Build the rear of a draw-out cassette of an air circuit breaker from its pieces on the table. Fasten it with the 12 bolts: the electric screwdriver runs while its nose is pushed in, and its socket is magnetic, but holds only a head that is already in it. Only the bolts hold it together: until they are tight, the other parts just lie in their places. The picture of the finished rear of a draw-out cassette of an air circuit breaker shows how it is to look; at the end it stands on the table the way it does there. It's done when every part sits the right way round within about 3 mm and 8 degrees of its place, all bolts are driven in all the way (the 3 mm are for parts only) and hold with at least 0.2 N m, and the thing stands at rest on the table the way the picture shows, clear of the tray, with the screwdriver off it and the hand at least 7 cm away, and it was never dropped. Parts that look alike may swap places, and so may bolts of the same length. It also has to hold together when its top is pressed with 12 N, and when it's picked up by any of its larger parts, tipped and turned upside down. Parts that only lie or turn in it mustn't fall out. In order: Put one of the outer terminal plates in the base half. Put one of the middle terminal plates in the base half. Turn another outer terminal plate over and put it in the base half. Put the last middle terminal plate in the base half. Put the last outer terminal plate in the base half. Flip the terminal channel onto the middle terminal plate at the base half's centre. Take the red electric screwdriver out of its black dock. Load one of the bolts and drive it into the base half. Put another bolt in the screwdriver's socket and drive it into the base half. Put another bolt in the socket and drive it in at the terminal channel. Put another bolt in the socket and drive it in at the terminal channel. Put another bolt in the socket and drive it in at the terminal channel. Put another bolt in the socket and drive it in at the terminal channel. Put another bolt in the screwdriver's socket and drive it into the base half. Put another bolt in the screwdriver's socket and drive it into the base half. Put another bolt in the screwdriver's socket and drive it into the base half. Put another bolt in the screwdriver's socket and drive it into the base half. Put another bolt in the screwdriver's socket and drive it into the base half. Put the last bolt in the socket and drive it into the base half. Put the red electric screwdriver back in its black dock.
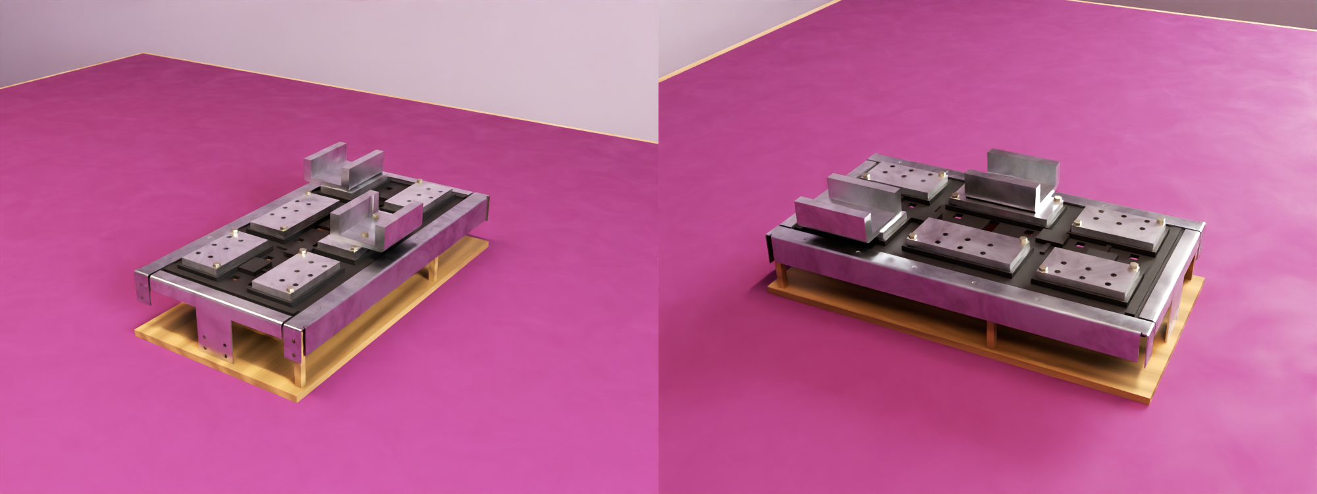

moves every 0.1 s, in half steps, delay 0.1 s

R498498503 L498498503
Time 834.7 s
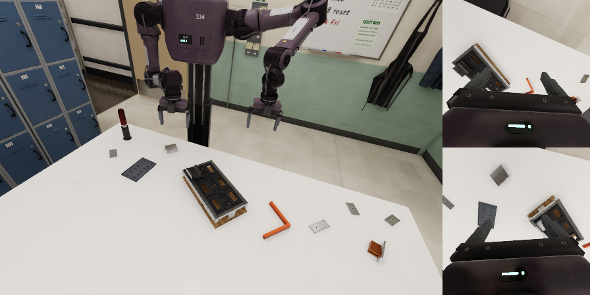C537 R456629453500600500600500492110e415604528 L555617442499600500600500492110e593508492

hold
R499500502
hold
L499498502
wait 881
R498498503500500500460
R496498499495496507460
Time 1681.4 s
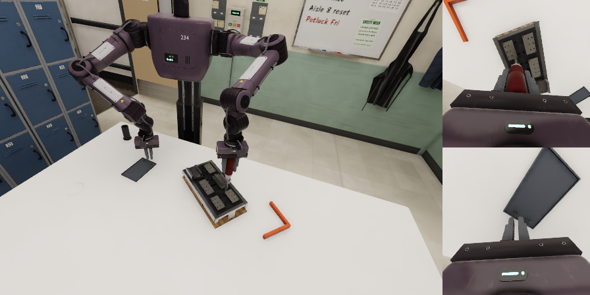C537 R421682450499600500403499476008e357582473 L520640394500600499401500483033e552539455

R497520505 L497504501
R499516504 L499504502
R499512502 L499504504
R499508502 L499502504
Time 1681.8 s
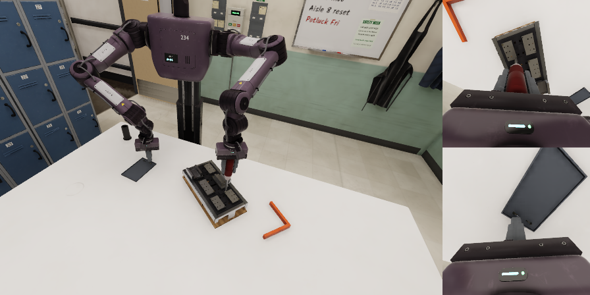C537 R421686450499600500403499477000e358584474 L520642393500600499401500483033e552540454

R501504498
R501500496 L498498503
R502498494
R503498492
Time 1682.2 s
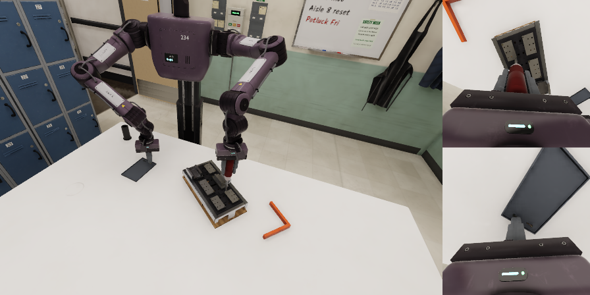C537 R421687450499600500403499477000e359585473 L520642394500600499401500483033e552540454

R503498492
R500498493
R500500493 L498496503
R500500493 L496496502
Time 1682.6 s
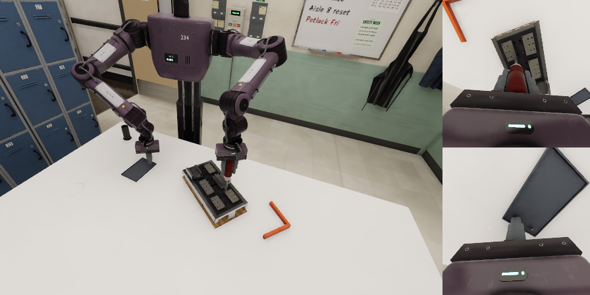C537 R422687447499600500403499476000e360585473 L520643394500600499401500483033e552540454

R502498494 L499498502
R501498496
L499496504
R498494503500498500514 L501496506
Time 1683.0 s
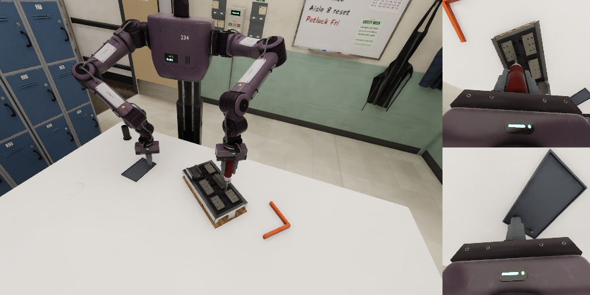C537 R422687446499600500403499477000e361585472 L520643393500600499401500483033e551540454

R498488506500496500509 L499498504
R497486505500492500500
R496488502500482500500 L498498503
R496490502500472500500
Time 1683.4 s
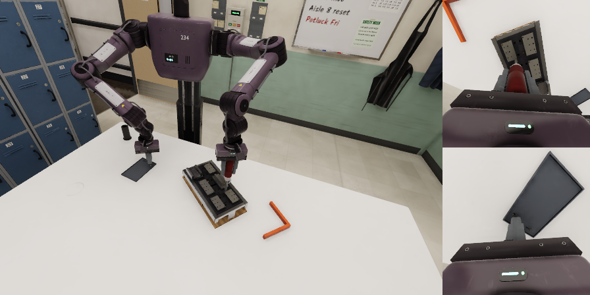C537 R422685446499600500404499473000e360584472 L520643394500600499401500483033e552541454

R497488501500466500500
R497488498500468500500
R497492501500474500500e502484489
R499494502500480500500
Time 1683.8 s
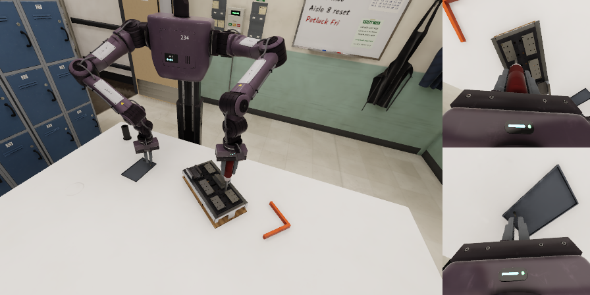C537 R421683445499600500413499451008e359581470 L520643394500600499401500483033e552541454

R499496502
R497498501500498500500
hold
R499498502
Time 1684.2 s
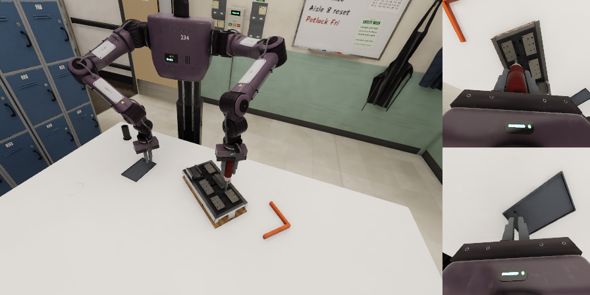C537 R421682445499600500417499444008e360579469 L520643394500600499401500483033e552541454

hold
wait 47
R498500503498498499500
R498504503498496499500
R499510504500494500500 L498498503
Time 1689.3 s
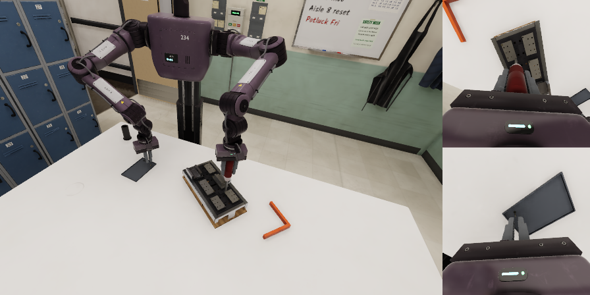C537 R421683445499600500418499443008e359579470 L520643394500600499401500483033e552541454

R501510503500494500500
R501510503500494500500
R501510503500494500500 L498498503
R499510504
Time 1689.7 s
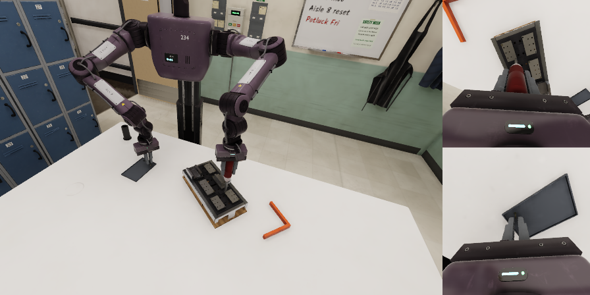C537 R421685446499600500421499439008e360580469 L520644394500600499401500483033e551541454

R498510503500498500500 L499500502
R499510502
R501508503 L499498504
R501504503
